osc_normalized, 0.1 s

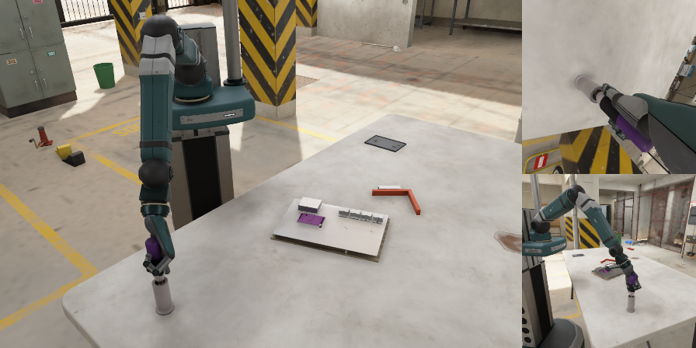R 692 -227 143, 41 -73 -54, 45 68 -58, 0, tips 71 93 78, 22 46 84, 5 40 72. Base. Camera 1520 -132 815, -85 21 -48, 26 96 -4

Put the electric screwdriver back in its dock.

[-0.002, 0.001, -0.012, 0.000, 0.000, 0.000, 1.00, 0.000, 0.000, 0.000, 0.000, 0.000, 0.000, 0.000, 0.000, 0.000, 0.000, 0.000, 0.000]
